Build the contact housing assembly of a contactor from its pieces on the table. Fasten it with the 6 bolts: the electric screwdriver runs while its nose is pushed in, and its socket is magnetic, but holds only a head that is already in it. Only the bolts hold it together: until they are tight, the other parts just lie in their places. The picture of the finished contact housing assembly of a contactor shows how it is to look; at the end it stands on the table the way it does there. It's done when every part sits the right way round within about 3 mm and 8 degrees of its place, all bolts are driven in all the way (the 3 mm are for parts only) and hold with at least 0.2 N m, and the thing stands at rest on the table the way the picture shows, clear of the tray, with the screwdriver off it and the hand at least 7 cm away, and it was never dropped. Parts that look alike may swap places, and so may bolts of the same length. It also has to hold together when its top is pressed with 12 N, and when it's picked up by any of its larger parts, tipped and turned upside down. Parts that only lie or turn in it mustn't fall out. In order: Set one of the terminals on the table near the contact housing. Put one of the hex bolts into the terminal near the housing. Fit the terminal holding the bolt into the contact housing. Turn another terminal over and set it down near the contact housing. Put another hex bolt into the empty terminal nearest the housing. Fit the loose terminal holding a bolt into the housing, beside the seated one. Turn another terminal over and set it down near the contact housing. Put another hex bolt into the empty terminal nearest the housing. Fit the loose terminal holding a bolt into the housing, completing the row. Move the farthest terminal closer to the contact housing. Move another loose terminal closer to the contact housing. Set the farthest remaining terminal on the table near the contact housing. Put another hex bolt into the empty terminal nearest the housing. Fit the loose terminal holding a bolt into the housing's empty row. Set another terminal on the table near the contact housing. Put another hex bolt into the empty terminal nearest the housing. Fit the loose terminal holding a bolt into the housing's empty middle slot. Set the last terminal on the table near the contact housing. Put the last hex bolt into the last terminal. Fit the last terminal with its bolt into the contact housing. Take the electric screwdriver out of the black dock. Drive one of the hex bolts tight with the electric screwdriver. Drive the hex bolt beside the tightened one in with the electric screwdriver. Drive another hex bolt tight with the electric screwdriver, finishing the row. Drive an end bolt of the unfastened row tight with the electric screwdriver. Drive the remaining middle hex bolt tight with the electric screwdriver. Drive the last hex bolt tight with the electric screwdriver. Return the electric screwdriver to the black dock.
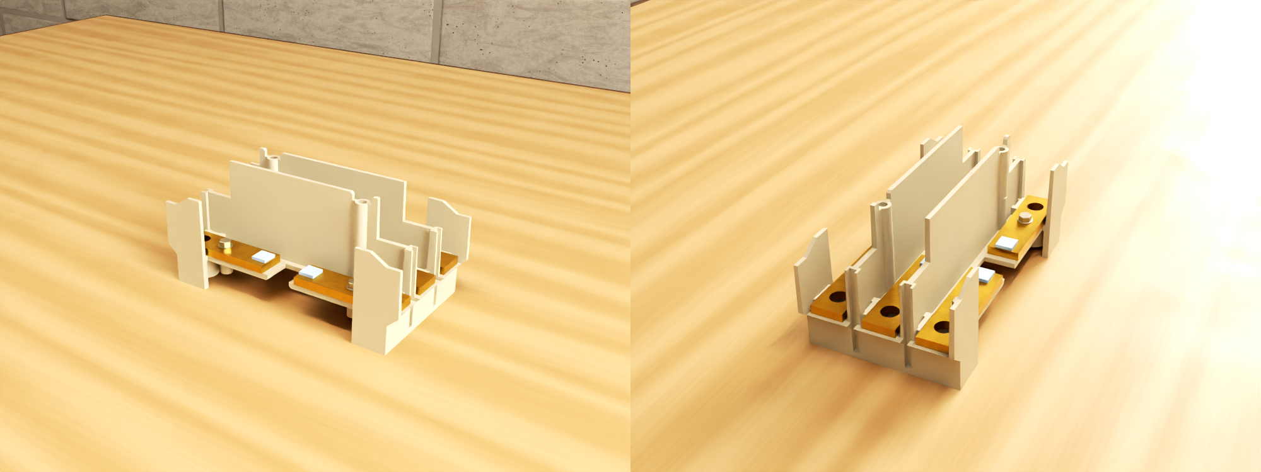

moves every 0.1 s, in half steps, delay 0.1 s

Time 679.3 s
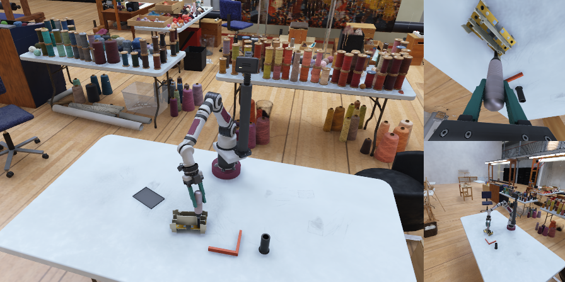C533 R488748500523592469581499558036

R500510500
hold
R502510500
hold
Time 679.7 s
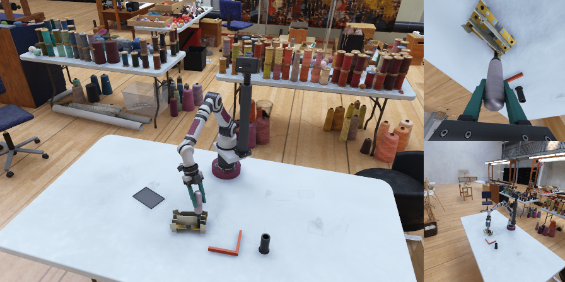C533 R488748500523592469581499558036

R500510500
R500512500
hold
hold
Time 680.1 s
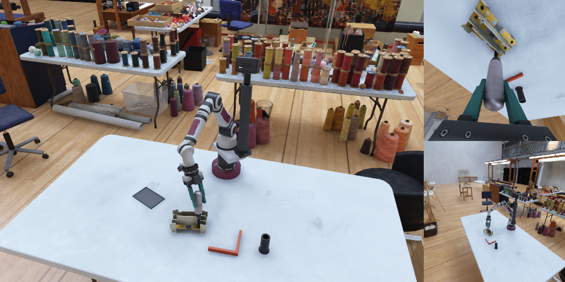C533 R488748500523592469581499558036

R500512498
hold
hold
R502512500
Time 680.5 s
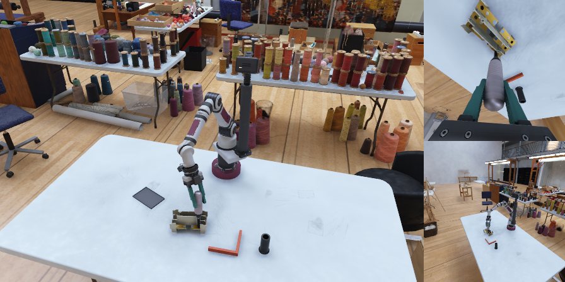C533 R488748499523592469581499558036

hold
hold
hold
hold
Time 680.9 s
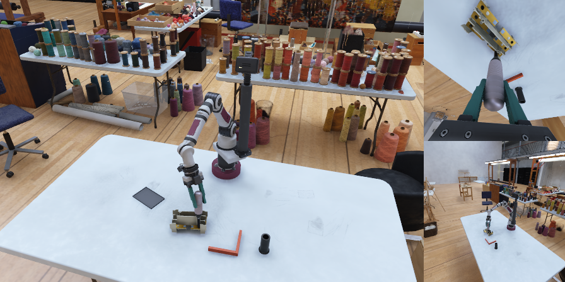C533 R488749500523592469581499559036

hold
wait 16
R498510500499500496500
R492510500498500491500
R481512502497500483500
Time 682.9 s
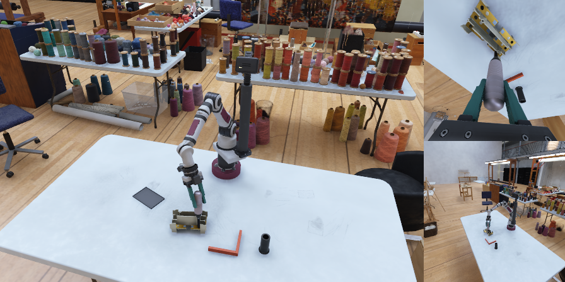C533 R487748500525591468581498558036

R471512504497500475500
R462514504496500471500
R462516506494502468500
R462520506494502468500
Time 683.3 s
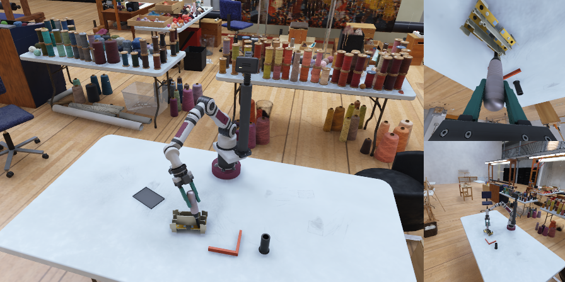C533 R481748501541585466579485559036

R464520505494502468500
R471518502497500475500
R481512502497500483500
R489504502
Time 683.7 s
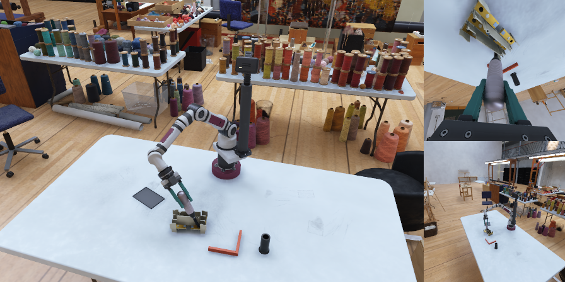C533 R474749502556574464575472560036

R496496501
R500488500502500502500
R502480500501500504500
R502478500501500504500
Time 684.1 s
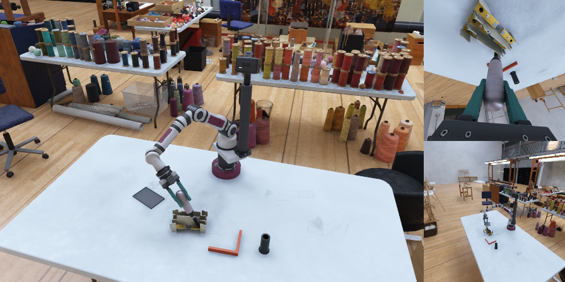C533 R473748502557574464575472559036

R502482500
R502488500
hold
hold
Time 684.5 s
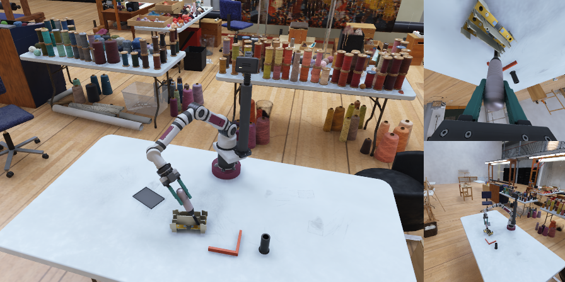C533 R473745502556575464576472559036

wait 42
R502494498502500502500
R509488498500500508500
R523474497503500517500
R536458495505500526500
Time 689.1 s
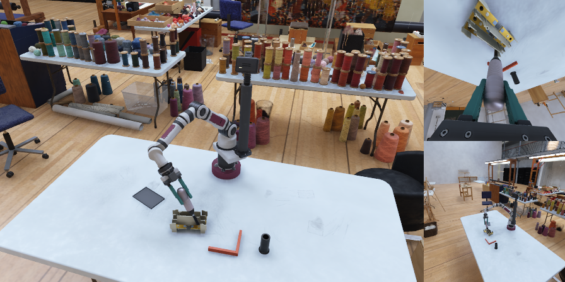C533 R474744502552577464577475559036

R546446493507500534500
R551440490507498536500
R556444487504496531500
R559452482501494523500
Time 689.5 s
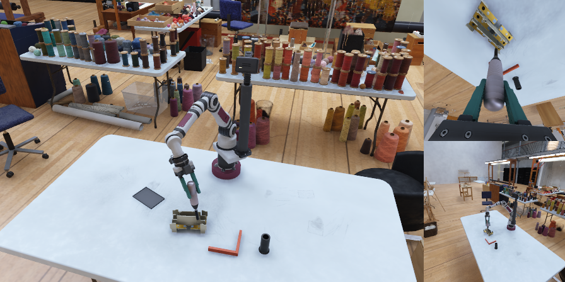C533 R483734500532589468581492559036

R571468472500490512500
R585480462499486506500
R599490457500484500500
R607496457500484498500
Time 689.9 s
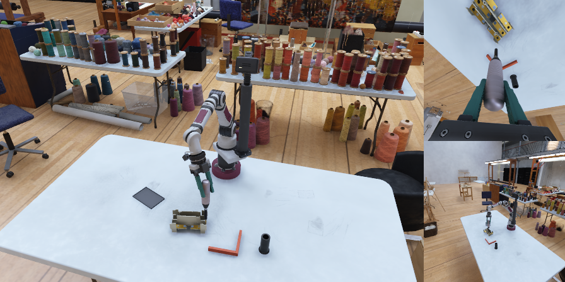C533 R499728494525592471576500564036

R611498458498482498500
R610496459498482498500
R612496464498482498500
R611496468498484498500
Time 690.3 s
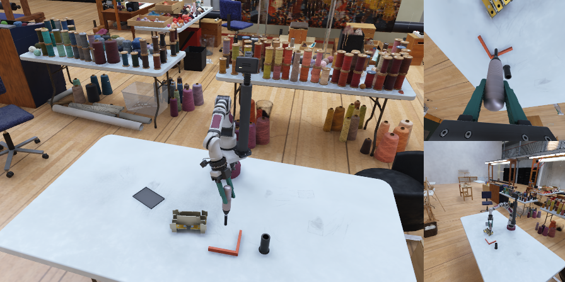C533 R522728485529592474568499573036

R610494470498484498500
R612492472498484498500
R610494474498484498500
R603496476498484498500
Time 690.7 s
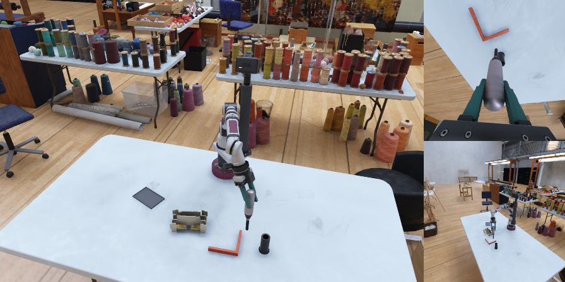C533 R545727479532592477559499581036

R585502483498486498500
R564506487498490498500
R537508491
R515504495
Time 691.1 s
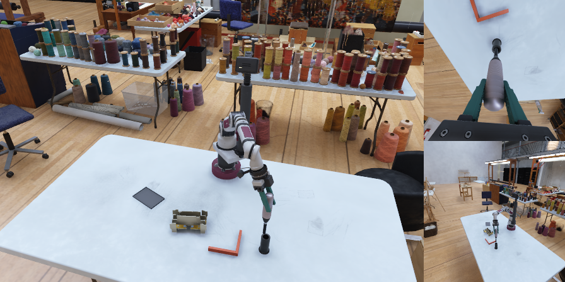C533 R561728476534592480552499585036

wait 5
R500498500
hold
hold
hold
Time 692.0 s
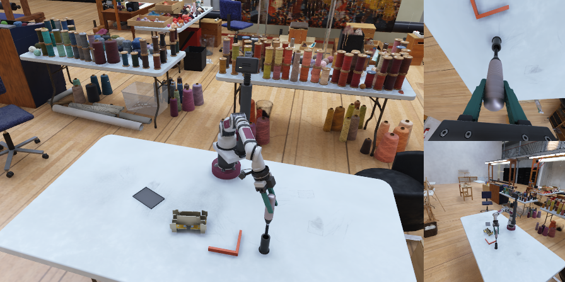C533 R562728476535592480552499585036

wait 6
R500500500
R500508500
R500518502
R500530502
R500540500
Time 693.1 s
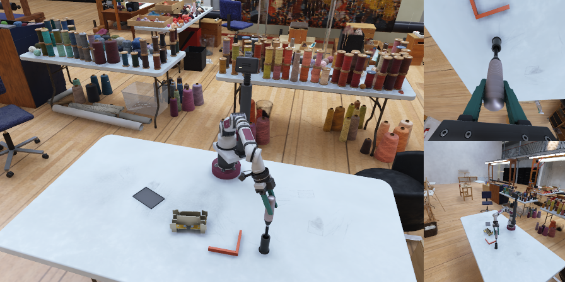C533 R562731476535591480552499585036

R500548500
R500550500
R500548502
R498544502
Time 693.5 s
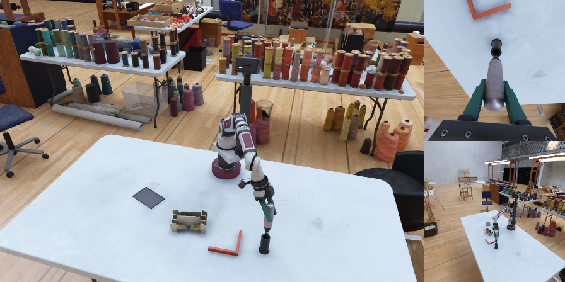C533 R562742475535591480552499585036

R498536502
R498528502
R500522502
R500520500
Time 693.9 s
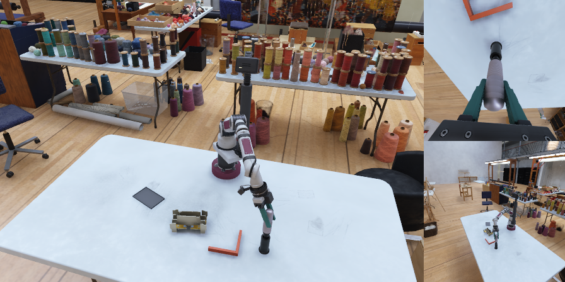C533 R562749476535591480552499585036

R500518500
R500514500
R500508502
hold
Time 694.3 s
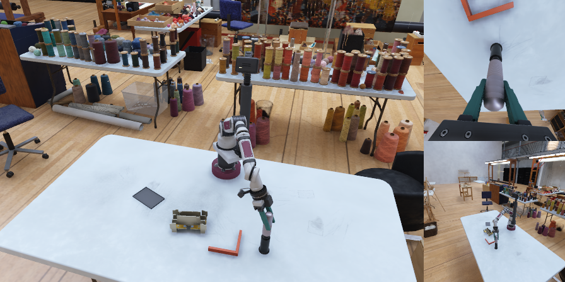C533 R562753476535592480552499585036

hold
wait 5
R500504500500500498530
hold
R500502500
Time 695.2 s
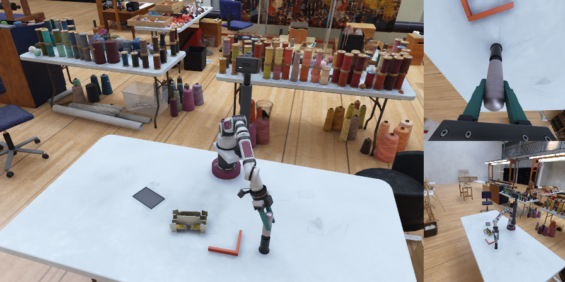C533 R562753476535591480552499585042

hold
hold
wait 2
R498498500
R496492501
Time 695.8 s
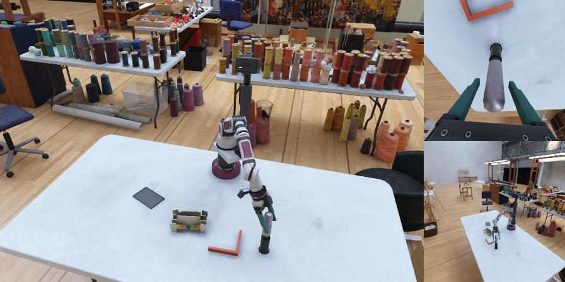C533 R562753476536591480552499585066

R493482505
R490470508
R486458509
R482448509
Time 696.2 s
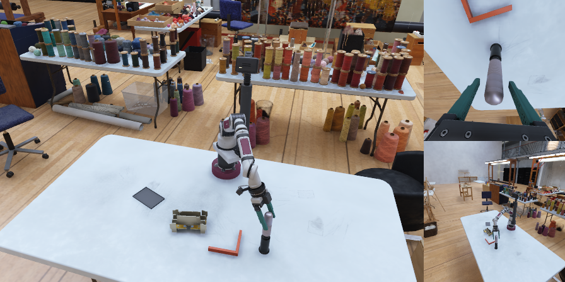C533 R560749477536591480552499585066

R478440510
R477440512
R479446512
R483456511
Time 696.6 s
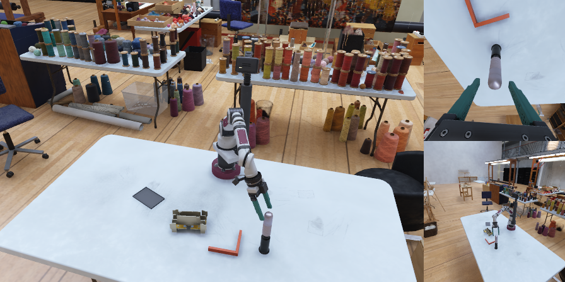C533 R555736479536591479552499585066

R489470506
R495484503
hold
hold
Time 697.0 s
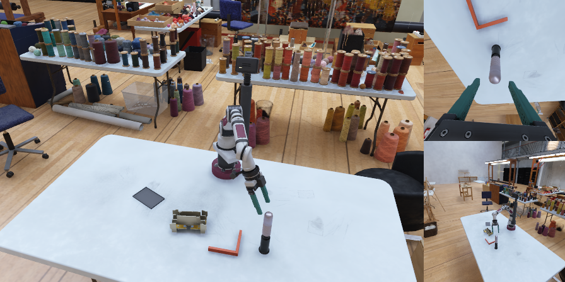C533 R554731480536591480552499585066

hold
hold
hold
hold
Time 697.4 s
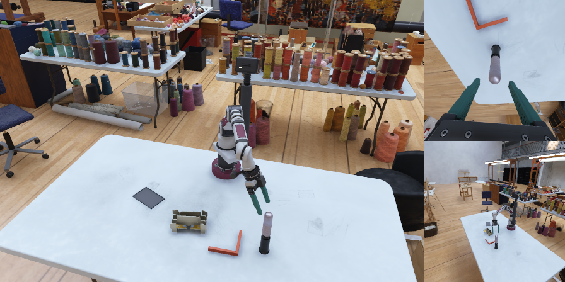C533 R554731480536591480552499585066

hold
hold
hold
hold
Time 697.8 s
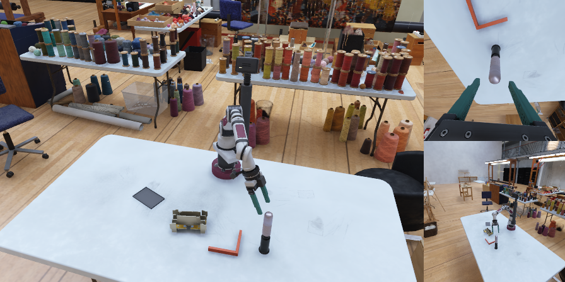C533 R554731480536591480552499585066

done
